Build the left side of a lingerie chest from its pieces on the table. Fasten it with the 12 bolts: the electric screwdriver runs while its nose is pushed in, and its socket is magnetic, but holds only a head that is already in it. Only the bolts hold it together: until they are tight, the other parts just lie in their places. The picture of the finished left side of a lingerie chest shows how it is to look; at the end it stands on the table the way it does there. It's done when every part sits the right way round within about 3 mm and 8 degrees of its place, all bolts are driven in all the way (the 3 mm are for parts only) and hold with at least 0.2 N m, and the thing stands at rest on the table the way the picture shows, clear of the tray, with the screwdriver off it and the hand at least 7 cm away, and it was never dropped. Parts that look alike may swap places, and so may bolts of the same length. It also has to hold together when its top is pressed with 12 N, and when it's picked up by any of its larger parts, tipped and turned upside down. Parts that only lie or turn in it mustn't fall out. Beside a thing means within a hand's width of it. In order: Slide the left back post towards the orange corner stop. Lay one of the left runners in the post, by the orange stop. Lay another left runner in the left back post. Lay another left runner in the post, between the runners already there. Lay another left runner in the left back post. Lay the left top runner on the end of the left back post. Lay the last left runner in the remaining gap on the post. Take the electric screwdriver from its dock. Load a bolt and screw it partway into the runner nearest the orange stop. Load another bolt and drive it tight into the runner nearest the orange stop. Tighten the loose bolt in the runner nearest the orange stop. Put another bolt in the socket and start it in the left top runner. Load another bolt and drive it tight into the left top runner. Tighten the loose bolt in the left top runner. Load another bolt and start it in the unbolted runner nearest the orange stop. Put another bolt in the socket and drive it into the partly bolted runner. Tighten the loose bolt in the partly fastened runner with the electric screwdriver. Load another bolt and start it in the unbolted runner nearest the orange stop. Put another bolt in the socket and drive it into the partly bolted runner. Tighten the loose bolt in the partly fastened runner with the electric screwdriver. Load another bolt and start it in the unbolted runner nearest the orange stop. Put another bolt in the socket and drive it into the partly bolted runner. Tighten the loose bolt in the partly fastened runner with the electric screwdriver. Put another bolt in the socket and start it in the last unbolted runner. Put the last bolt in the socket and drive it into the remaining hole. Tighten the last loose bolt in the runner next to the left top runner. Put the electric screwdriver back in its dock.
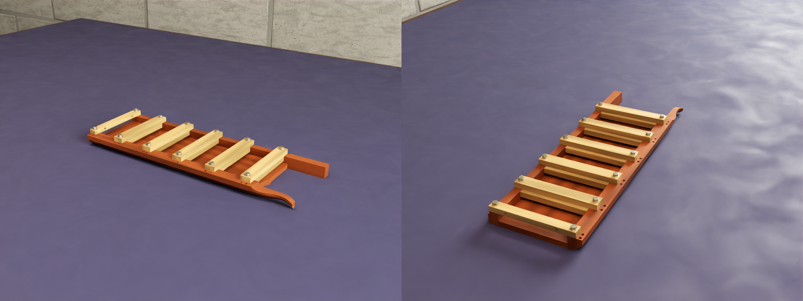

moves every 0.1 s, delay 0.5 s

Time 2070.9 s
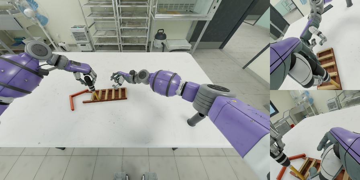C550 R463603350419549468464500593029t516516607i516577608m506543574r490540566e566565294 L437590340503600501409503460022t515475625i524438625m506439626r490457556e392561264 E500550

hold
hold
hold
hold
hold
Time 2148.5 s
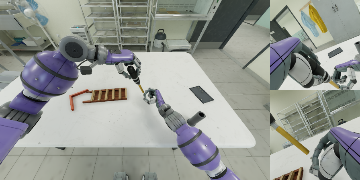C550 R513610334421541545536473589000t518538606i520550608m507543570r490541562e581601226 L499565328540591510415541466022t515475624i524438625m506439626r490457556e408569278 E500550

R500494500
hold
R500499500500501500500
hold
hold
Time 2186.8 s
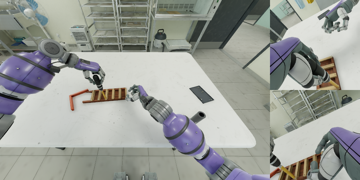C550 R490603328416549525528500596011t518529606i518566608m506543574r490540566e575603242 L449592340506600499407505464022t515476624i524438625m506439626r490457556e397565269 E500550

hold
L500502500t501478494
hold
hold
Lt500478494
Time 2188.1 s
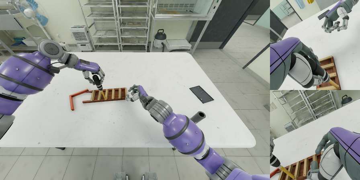C550 R489601329416549524528500596011t518529606i518566608m506543574r490540566e575601243 L448590341506600499407505463022t515475625i524438625m506439625r490457556e396563270 E500550

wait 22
L500503500
L500505501
L500506501
L500506500
L500506500
L500506500
hold
hold
hold
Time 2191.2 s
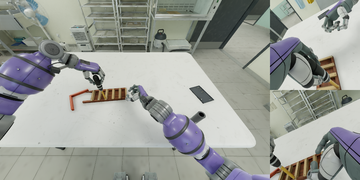C550 R489601329416549524528500596011t518529606i518566608m506543574r490540566e575601243 L448590341506600499407506463022t515475624i524438625m506439625r490457556e397564270 E500550

hold
hold
hold
hold
hold
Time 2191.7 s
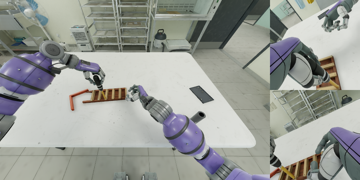C550 R489601329416549524528500596011t518529606i518566608m506543574r490540566e575601243 L448591341506600499407506463022t515475624i524438625m506439625r490457556e397564270 E500550

hold
hold
hold
hold
hold
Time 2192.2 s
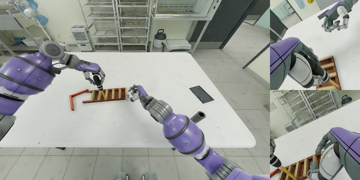C550 R489601329416549524528500596011t518529606i518566608m506543574r490540566e575601243 L448591341506600499407506463022t515475624i524438625m506439625r490457556e397564270 E500550

hold
hold
hold
L500502499
L500499500
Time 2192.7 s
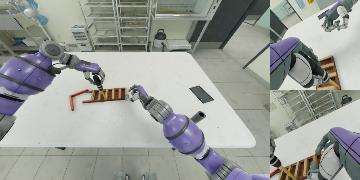C550 R489601329416549524528500596011t518529606i518566608m506543574r490540566e575601243 L448591341506600499407506463022t515475624i524438625m506439625r490457556e397564270 E500550

L500499500
L500500500
hold
hold
hold
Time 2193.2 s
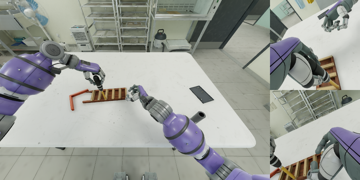C550 R489601329416549524528500596011t518529606i518566608m506543574r490540566e575601243 L448591341506600499407505463022t515475624i524438625m506439626r490457556e397564270 E500550

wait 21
Lt502478493
hold
hold
hold
hold
Lt501478494
hold
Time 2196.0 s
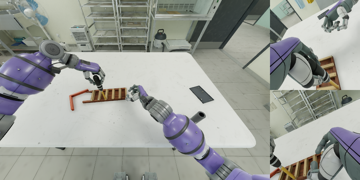C550 R489601329416549524528500596011t518529606i518566608m506543574r490540566e575601243 L448590341506600499407505463022t515475624i524438625m506439626r490457556e397564270 E500550

hold
hold
hold
hold
hold
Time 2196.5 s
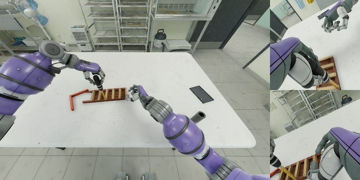C550 R489601329416549524528500596011t518529606i518566608m506543574r490540566e575601243 L448590341506600499407505463022t515475624i524438625m506439626r490457556e397564270 E500550

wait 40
R503501501t500501500i500499500 L496500500500500498500
R513502503499501498500m500500499r500500499 L485501499501500491500
R525504505498502496500m500500498r500501498 L475502498501500484500
R537505507498502494500t500501500i500498500m500500497e530485502 L470504497502500481500
R546507510497502493500r500501498 L469506497502500480500
R551506512497502493500t500501500m500500498 L471508497502500481500
R552506511497503492500t500502500r500500499 L474508497502500483500
R553505512497503491500e535473501 L484504498501500490500
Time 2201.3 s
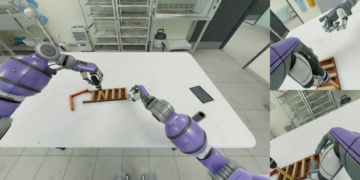C550 R495604329418551525529500596010t518529606i518565608m506543573r490540565e579602242 L444593340518598500408516464022t515475624i524438625m506439626r490457556e395567265 E500550

R552505512496503491500t500500501m500500503r500499502 L496499500
R552506511496503491500t500499500m500500502r500499503 L501494500
R552507510496503491500m500500502 L502493500
R552506511496503490500m500500502 L500491499
R551504511496503490500e521473502 L500490500
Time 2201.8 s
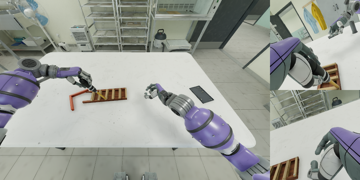C550 R520606335427563525533501594007t518531606i518564608m506543571r490541563e597588244 L431594339547588503418545465022t515476624i524438625m506439626r490457556e394569260 E500550

R551504511496503490500t500501500 L500490500e497494501
R552506510496503491500 L501492500
R554507510496504490500 L500499500
R554509510495504490500 L500505501
R554507513495503490500
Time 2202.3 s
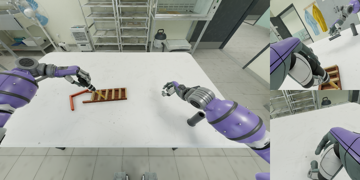C550 R548609341440576524538502592008t518530606i518564608m506543574r490540566e610574244 L431590339546589503417544465022t515476624i524438625m506439626r490457556e393568260 E500550

R555506514495503489500
R554504513496503489500
R552505511496504489500
R552507510495504489500
R553509509495503489500
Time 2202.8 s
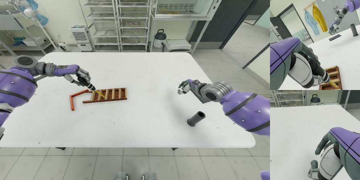C550 R576614347455587520544502590007t518531606i518564608m506543574r490540566e616564245 L432590340546589503417544465022t515476624i524438625m506439626r490457556e393568261 E500550

R554511510495503488500
R552512511495503488500e494500517
R549514511495504488500
R545516510495504487500
R535520507495503488500
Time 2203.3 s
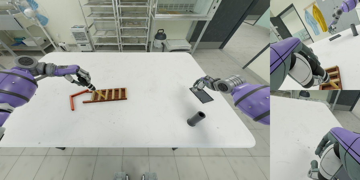C550 R604617353473595515549500587007t518531606i518564608m506543574r490540566e616561249 L432590340546589503417544465022t515476624i524438625m506439626r490457556e393568261 E500550

R525521505495503489500
R513522503497502492500
R504519502499501495500
R500512500
hold
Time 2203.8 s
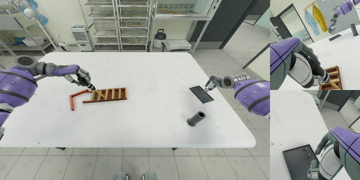C550 R629625357494600506554498584007t518531606i518564608m506543574r490540566e611563259 L432590339546589503417544465022t515476624i524438625m506439626r490457556e393567261 E500550

R500501500500500499500
hold
hold
hold
hold
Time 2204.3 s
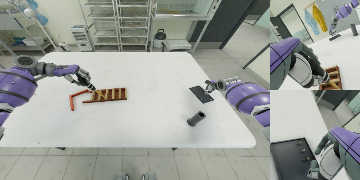C550 R633632357502600503555496583007t518531606i518564608m506543574r490540566e607566263 L432590339546589503417544465022t515476624i524438625m506439626r490457556e393567261 E500550

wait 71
R498502501 L506497499
R494505503 L517493497
R492508504 L529489496501500500500
R492509504 L539485495
R493509504 L545483493502500501500e501501499
R496508502 L549481492502500501500
R500506500 L550480492502499501500
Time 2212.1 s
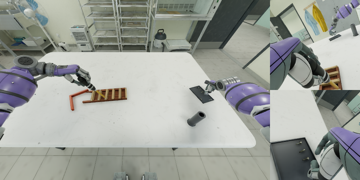C550 R632633358502600503555496583007t518531606i518564608m506543574r490540566e606567264 L433589339546589503417544465022t515476624i524438625m506439626r490457556e393568260 E500550

R500505500 L551480493502499501500
R500503500 L549481493503500501500
R500503500 L549482494503500501500
L550481494
R500503500t500499501i500499500 L548481495502500501500
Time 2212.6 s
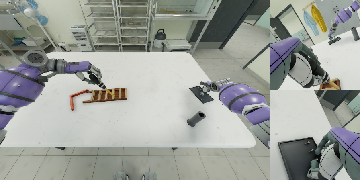C550 R629637360502600503555496583007t518531606i518564608m506543574r490540566e603568266 L452583337544590505417543465022t515476624i524438625m506439626r490457556e394569260 E500550

L545481495502500501500
L540483496
L532486497501499500500
L525490499
L517493500501500500500
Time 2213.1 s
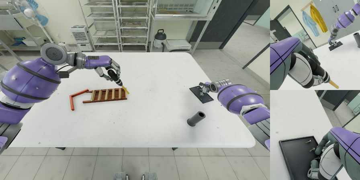C550 R629639360502600503555496583007t518531606i518564608m506543574r490540566e603569267 L480572333542590509416542466022t515475624i524438625m506439626r490457556e402570270 E500550

hold
Rt500499502
hold
L500499500
hold
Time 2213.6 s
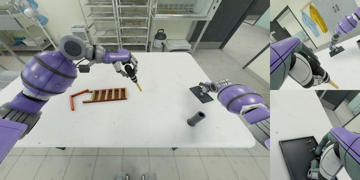C550 R629639360502600503555496583007t517531606i518563608m506543574r490540566e603569267 L498566332541591511415542467022t515475624i524438625m506439626r490457556e410569279 E500550

hold
R500502499
R500500499
R501499499t500498502
R502499499
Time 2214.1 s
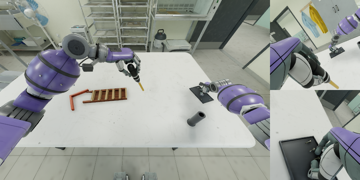C550 R629638360502600503555496583007t517531606i518563608m506543574r490540566e603569267 L499565332541591511415542467022t515475624i524438625m506439626r490457556e410569279 E500550

R502500499t500498501
R502503499
R501504499t500499500
R500504499
hold
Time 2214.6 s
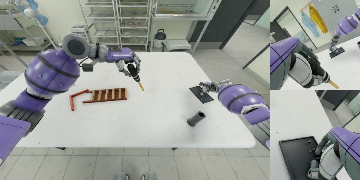C550 R629638360502600503555496583007t518531607i518563608m506543574r490540566e603569266 L498565332541591511415542467022t515475624i524438625m506439626r490457556e410569279 E500550

hold
hold
hold
hold
hold
Rt499499501
hold
Rt499500501
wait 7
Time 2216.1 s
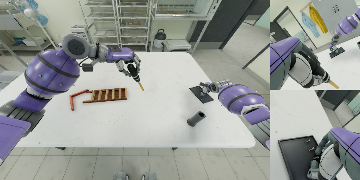C550 R630638359502600503555496583007t517531606i518563608m506543574r490540566e603569266 L499565332541591511415542467022t515475624i524438625m506439626r490457556e410569279 E500550

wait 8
Rt500501501i500499500
Rt500505500i500495500
hold
Ri501495500
Ri501495500
hold
Rt500501501i500496501
Rt500502500i500496500
Rt500503500i500496500
R500503499499500500500t500503500
Rt500503500
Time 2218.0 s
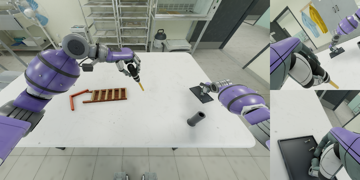C550 R630639359502600503555496583000t517536606i519556607m506543574r490540566e603569266 L498565332541591511415542467022t515475624i524438625m506439626r490457556e410569279 E500550

Rt500499500i500499500
Rt500501499i500497499m500501498r500500499
R500502500t501502498i501497498m500500497r500500497
R499500499t501504498i501496498m500500497
R499496499t500503499m500500497r500500497
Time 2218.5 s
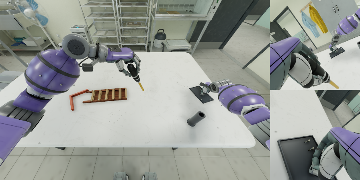C550 R630639359502600503555496583000t518539606i519552607m506543574r490540566e603569266 L498565332541591511415542467022t515475624i524438625m506439626r490457556e410569279 E500550

R500491500m500500497r500500497
R500491498500495500500t500504498m500500497 Lt502477494
R498495494500488500500t500505498i500495498m500500497r500500497
R498499491500483500500m500500497r500501497
R498501490500482500500i501495497m500500497
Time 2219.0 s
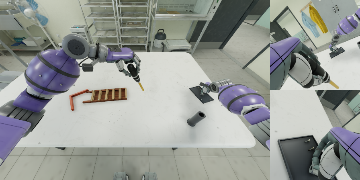C550 R630638359502600503555497583000t518539606i520551607m506543571r490540563e603569266 L499565332541591511415542467022t515475624i524438625m506439626r490457556e410569279 E500550

R498501491500482501500m500500497r500501498
R499500490500482501500t501505497r500501498
R499499490500482501500m500501498
R500500490500482500500r500501499
R499501490500481500500m500501499r500501499
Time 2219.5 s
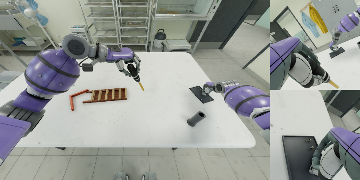C550 R629636356502600503537496593000t517539606i519551608m506543566r490541558e608567261 L499565332541591511415542467022t515475625i524438625m506439626r490457556e410569279 E500550

R499500490500481500500m500501499
R499499490500482500500
R498499490500482500500
R498500490500481500500
R498500490500481500500
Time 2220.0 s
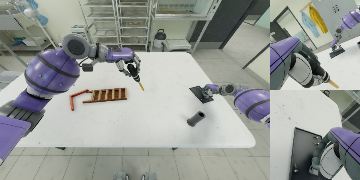C550 R628636351501600503505497600000t518539606i519551608m506544563r490542556e611565257 L498565332541591511415542467022t515475625i524438625m506439626r490457556e410569279 E500550

R499500490500482500500
R499500490499482500500
R499502493500487500500
R500505498500494500500
R500506500
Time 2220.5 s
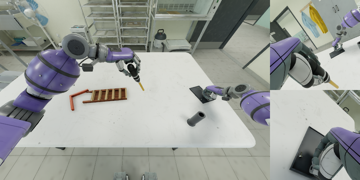C550 R627636346500600504473497596000t518539606i519551608m506545563r490543556e611566257 L498565332541591511415542467022t515475625i524438625m506439626r490457556e410569279 E500550

R500505501t501505498i501496497
R500503500t500502499i500498499
Rt500499500i500501500
hold
Rt500498500i500502500
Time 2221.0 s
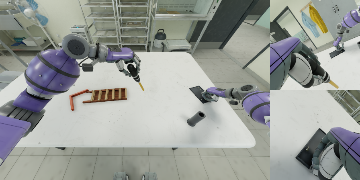C550 R627637344499600503456497590000t518539606i519551608m506545563r490543556e608567260 L499565332541591511415542467022t515475625i524438625m506439626r490457556e410569279 E500550

Rt500496500i499505500m500499502r500499502
Rt500493501i499510500m500499505r500499505
Rt500495500i499508500m500500506r500499506
Rt500498500m500500506r500499505
Rt500499500m500500506r500499505
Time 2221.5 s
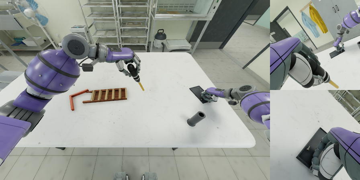C550 R627638344499600503456497590000t518538606i519552608m506545563r490543556e608567261 L498565332541591511415542467022t515475625i524438625m506439626r490457556e410569279 E500550

Rm500499505r500499504
Rt500499501
Rr500500502
Rm500500501
hold
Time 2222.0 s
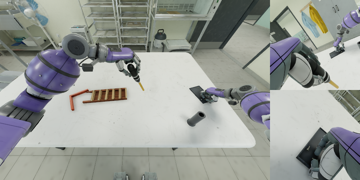C550 R627638344499600503456497590005t518533606i518561608m506544570r490541563e608567261 L499565332541591511415542467022t515475625i524438625m506439626r490457556e410569279 E500550

hold
hold
hold
hold
hold
Rt500498501
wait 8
Lt502477493
hold
hold
hold
hold
hold
Rt499499501
hold
hold
hold
hold
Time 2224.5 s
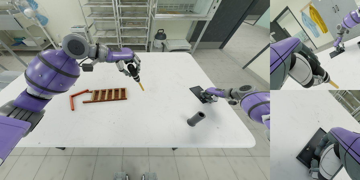C550 R627638344500600503456497590005t517532606i518561608m506543574r490541566e608567261 L499565332541591511415542467022t515475625i524438625m506439626r490457556e410569279 E500550

hold
Rt500498500
hold
Lt501478493
R500501500
R500499500 L504495502
R500496500t500499501 L508488505
R500492500 L511483508
R501488500t500501500e508492495 L510481509
R500484500 L508482509
R499482500t500499500i499502500 L507485506
R499483499500502501500 L505490504
R501485499499504501500
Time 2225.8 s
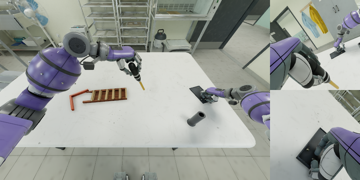C550 R627637344500600503456497590007t517531607i518561608m506543574r490541566e609566260 L501562333541591511415542467022t515475624i524438625m506439626r490457556e413567282 E500550

R501490500499509501500i500501500
R500496501499514501500
R500500500498517501500
R501500501498518501500
R501501501498519500500
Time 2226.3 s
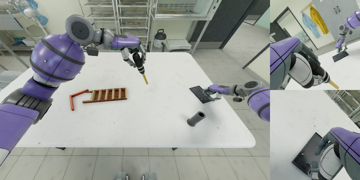C550 R627630343499600503457497590007t517531607i518563608m506543574r490541566e613563256 L504556337541591511415542467022t515475624i524438625m506439626r490457556e416563287 E500550

R500501500498519500500
R500501500498519500500
R500500500499519500500
R500500500499519500500
R500500500498519500500
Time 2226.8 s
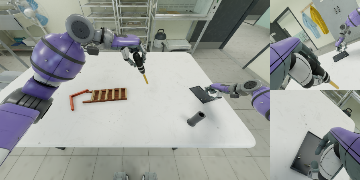C550 R627627344498600500483500599008t517530607i518564608m506543574r490541566e616559251 L504555337541591511415542467022t515475624i524438625m506439626r490457556e416563287 E500550

R500501501498520499500
R500501501499520499500
R500501500499519499500
R500501500499519499500e498502505
R500501501499520499500 Le497498500
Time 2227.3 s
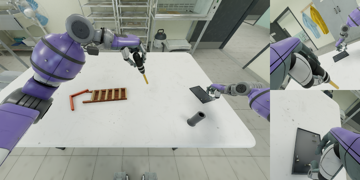C550 R628628343498600498517503598008t517530607i518564608m506543574r490541566e618557249 L504555337541591511415542467022t515475624i524438625m506439626r490457556e416563287 E500550

R500501500500519499500
R499501500500519498500
R499502499499519498500
R499501500499519499500
R500501500500519499500
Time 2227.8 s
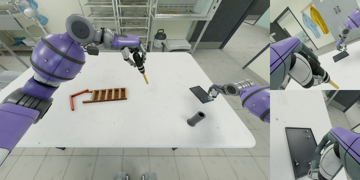C550 R628628344499600496550504587008t517530607i518564608m506543574r490541566e617559251 L504556337541591511415542467022t515475624i524438625m506439626r490457556e416563287 E500550

R499501500500519498500
R499501500500519498500
R499501500499519498500
R499502499499519498500
R498501499500519498500
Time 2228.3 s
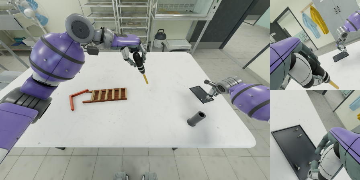C550 R628628343499600496576503565008t517530607i518564608m506543574r490541566e613563255 L504555337541591511415542467022t515475624i524438625m506439626r490457556e416563287 E500550

R498501498501519498500
R498501499501519499500
R499501499501519499500
R499501499500519498500
R499501499500519498500
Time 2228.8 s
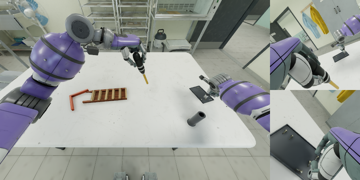C550 R627629343501600496592501538008t517530607i518564608m506543574r490541566e608566261 L504555337541591511415542467022t515475624i524438625m506439626r490457556e416563287 E500550

R499501500501519498500
R500502500502518499500
R500501500502516499500
R500501500501513499500
R499503500500510499500
